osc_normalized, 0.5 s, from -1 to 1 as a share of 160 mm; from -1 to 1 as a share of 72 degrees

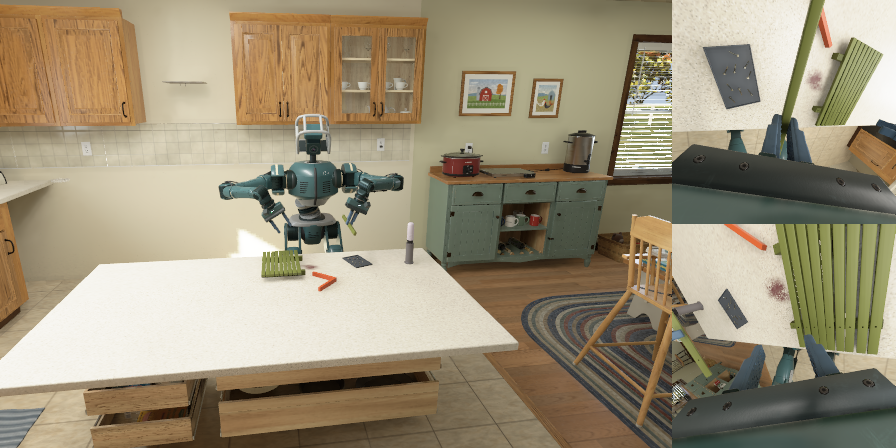R 470 -199 956, 0 52 -86, -1 -86 -52, 56. L 496 128 970, -1 -41 -91, 1 -91 41, 10. Base. Camera 2479 -269 1568, -95 16 -29, 16 99 0

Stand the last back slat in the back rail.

[0.080, 0.552, 0.261, 0.133, -0.008, 0.008, -0.01, 0.166, -0.566, -0.244, -0.199, 0.005, -0.003, 1.00, 0.000, 0.000, 0.000]
